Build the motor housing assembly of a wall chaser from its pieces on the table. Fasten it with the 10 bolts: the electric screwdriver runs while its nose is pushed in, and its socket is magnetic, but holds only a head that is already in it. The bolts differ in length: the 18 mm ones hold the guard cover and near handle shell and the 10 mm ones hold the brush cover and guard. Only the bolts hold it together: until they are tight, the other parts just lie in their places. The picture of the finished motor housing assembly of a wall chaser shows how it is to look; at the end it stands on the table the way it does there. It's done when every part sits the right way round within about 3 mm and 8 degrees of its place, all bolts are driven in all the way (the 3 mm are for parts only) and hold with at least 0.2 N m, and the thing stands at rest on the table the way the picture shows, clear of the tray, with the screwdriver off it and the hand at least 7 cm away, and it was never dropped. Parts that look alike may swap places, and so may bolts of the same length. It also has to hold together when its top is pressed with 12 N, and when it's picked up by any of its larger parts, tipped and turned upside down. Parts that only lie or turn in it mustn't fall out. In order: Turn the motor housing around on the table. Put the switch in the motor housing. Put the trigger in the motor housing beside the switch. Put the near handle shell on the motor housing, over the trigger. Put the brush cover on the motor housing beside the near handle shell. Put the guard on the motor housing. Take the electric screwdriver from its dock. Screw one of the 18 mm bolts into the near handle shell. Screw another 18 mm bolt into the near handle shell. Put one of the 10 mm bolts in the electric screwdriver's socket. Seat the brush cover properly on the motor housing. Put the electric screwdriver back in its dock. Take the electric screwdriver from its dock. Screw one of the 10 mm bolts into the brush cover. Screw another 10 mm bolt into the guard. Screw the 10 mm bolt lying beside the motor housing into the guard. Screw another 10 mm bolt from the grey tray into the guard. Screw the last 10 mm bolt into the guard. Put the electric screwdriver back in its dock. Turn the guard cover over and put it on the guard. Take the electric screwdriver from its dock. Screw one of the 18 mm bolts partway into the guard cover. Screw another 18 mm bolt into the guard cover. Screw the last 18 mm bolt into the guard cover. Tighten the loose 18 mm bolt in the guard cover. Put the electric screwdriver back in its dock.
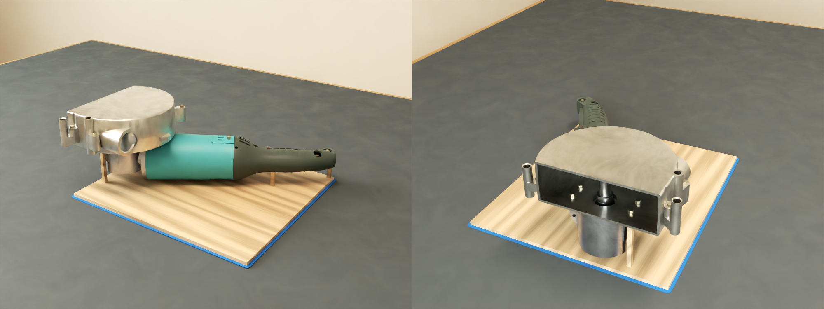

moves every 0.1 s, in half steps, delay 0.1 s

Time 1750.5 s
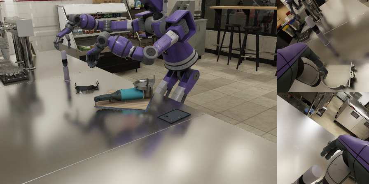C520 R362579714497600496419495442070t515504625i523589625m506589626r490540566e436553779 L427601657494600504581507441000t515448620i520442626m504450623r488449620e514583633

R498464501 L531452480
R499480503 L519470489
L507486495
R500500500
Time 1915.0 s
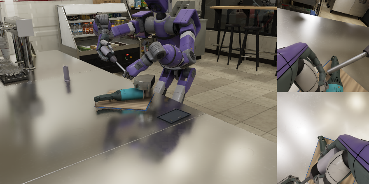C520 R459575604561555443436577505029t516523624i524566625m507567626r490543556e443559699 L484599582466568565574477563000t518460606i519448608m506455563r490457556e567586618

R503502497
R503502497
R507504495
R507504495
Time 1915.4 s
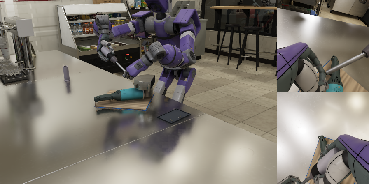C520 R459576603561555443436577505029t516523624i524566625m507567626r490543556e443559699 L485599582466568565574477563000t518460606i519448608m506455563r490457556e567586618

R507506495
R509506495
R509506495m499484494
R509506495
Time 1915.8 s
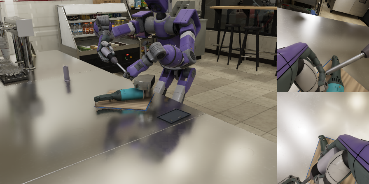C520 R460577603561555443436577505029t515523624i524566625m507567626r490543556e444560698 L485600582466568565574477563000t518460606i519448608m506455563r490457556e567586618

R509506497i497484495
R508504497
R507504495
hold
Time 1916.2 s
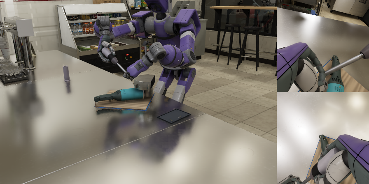C520 R460577602561555443436577506029t515523624i523566625m506567626r490543556e444560698 L485600582466568565574477563000t517460606i519448608m506455563r490457556e567586618

hold
hold
hold
R506502500
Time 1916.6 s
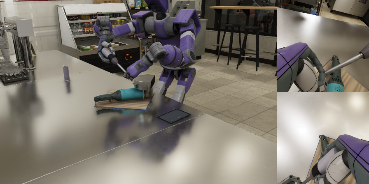C520 R460577602561555443436577505029t515523624i523566625m506567626r490543555e444560698 L485600582466568565574477563000t517460606i519448608m506455563r490457556e567586618

R505500502
R503498503
R501498502
Li502510494
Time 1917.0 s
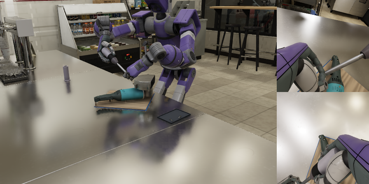C520 R460577603561555443436577506029t515523624i523566625m506567626r490543556e444560698 L485600582466568565574477563000t517460606i519448608m506455563r490457556e567586618

hold
R504500501t503529491m500483493
hold
hold
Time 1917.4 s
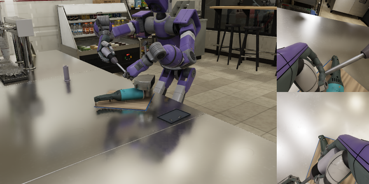C520 R460577603561555443436577506029t515523624i523566625m506567626r490543556e443560698 L485600582466568565574477563000t518460606i519448608m506455563r490457556e567586618

hold
Rm499484493
hold
hold
hold
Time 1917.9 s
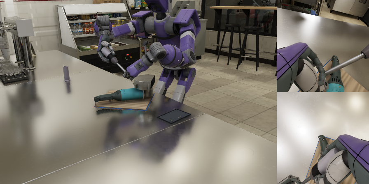C520 R460577603561555443436577506029t515523624i523566625m506567626r490543556e443560698 L485600582466568565574477563000t518460606i520448608m506455563r490457556e567586618

hold
hold
hold
Rt502529491
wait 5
L497498503t503489493i502509495
Lt501495497i500504498
Lt501500500i501500500
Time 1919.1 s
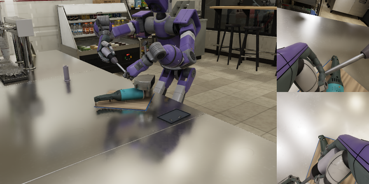C520 R460577603561555443436577506029t515523624i523566625m506567626r490543556e443560698 L485600582466568565574477563000t517460606i519448608m506455562r490457556e567586618

Lt500501500i500499500
Lt500502500i500498500
Lt500503500i500497500
Lt501506500i500494500m500500501
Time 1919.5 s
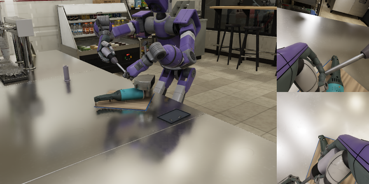C520 R460577603561555443436577506029t515523624i523566625m506567626r490543556e443560698 L485600582466568565574477563000t517462606i519446608m506455562r490457556e567586618

Lt500508500i499489500m500501505r500502505
Lt500505500i499490500m500501506r500501505
L500500500i499496500m500500506r500501505
Rm500483493 Lm500500506r500501506
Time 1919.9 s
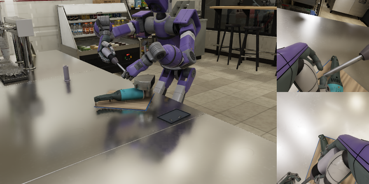C520 R460577603561555443436577505029t514523624i523566625m506567626r490543556e444560698 L484599582466568565574477563008t518468606i518436608m506456568r490459560e567586618

Li500502500m500501505
hold
Li500501500m500500502r500500501
Rt503529491 Lr500500501
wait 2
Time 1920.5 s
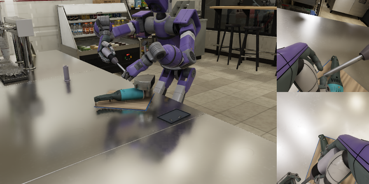C520 R460577603561555443436577505029t514523624i523566625m507567626r490543556e444560698 L484599582466568565574477563007t518468606i518437608m506456574r490460566e567586618

hold
hold
hold
Rt504529491
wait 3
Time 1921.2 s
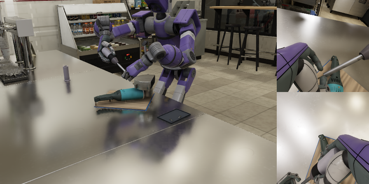C520 R460577603561555443436577505029t515523624i523566625m507567626r490543556e444560698 L484599582466568565574477563007t518468606i518437608m506456574r490460566e567586618

hold
hold
R500498500
hold
Rm499484494
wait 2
Rm500483493
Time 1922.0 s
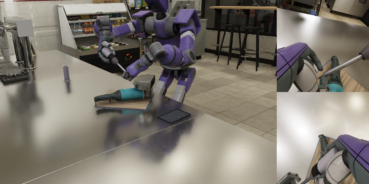C520 R460577603561555443436577505029t515523624i523567625m506567626r490543556e444560698 L484599582466568565574477563007t518468606i518437608m506456574r490460566e567586618

hold
hold
Rt502529490
hold
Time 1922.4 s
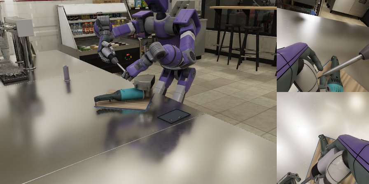C520 R460577603561555443436577505029t515523624i523567625m507567626r490543556e444560698 L484599582466568565574477563007t518468606i518437608m506456574r490460566e567586618

hold
hold
Rt503529491
hold
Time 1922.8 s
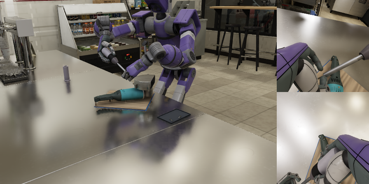C520 R460577603561555443436577505029t515523624i523567625m507568626r490543556e444560698 L484599582466568565574477563007t518468606i518437608m506456574r490460566e567586618

hold
hold
hold
hold
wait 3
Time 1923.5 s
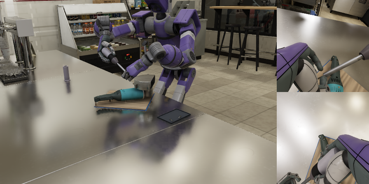C520 R460577603561555443436577505029t515523624i523567625m507567626r490543556e444560698 L484599582466568565574477563007t518468606i518437608m506456574r490460566e567586618

hold
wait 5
Rt504529491
hold
hold
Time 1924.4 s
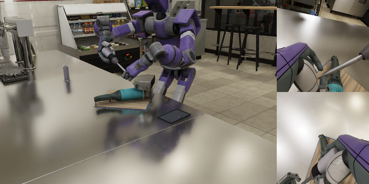C520 R460577603561555443436577505029t515523624i523567625m507567626r490543556e444560698 L484599582466568565574477563007t518468606i518437608m506456574r490460566e567586618

hold
hold
hold
hold
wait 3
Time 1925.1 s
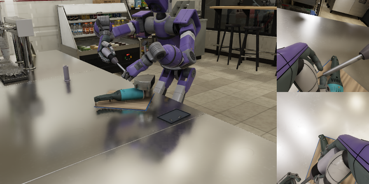C520 R460577603561555443436577505029t515523624i523567625m507567626r490543556e444560698 L484599582466568565574477563007t518468606i518437608m506456574r490460566e567586618

hold
hold
hold
hold
Rt503529491
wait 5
Rt502529491
hold
hold
Rt503529491
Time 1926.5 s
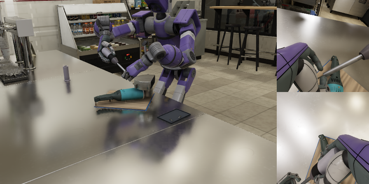C520 R460577603561555443436577505029t515523624i523567625m507567626r490543556e444560698 L484599582466568565574477563007t518468606i518437608m506456574r490460566e567586618

hold
hold
hold
hold
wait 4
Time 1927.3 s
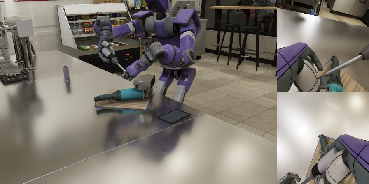C520 R460577603561555443436577505029t515523624i523567625m507567626r490543556e444560698 L484599582466568565574477563007t518468606i518437608m506456574r490460566e567586618

hold
hold
hold
hold
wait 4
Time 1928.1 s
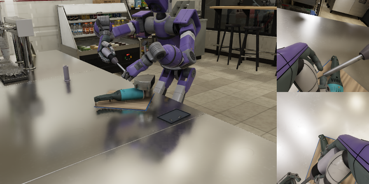C520 R460577603561555443436577505029t515523624i523567625m507567626r490543556e444560698 L484599582466568565574477563007t518468606i518437608m506456574r490460566e567586618

hold
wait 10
Rt504529491
hold
hold
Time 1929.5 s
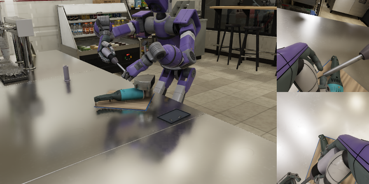C520 R460577603561555443436577505029t515523624i523567625m507567626r490543556e444560698 L484599582466568565574477563007t518468606i518437608m506456574r490460566e567586618

R499498503t503529491
R492492507e493490509 L503498497
R484484514 L505494492
R485466518499496503500 L508488486
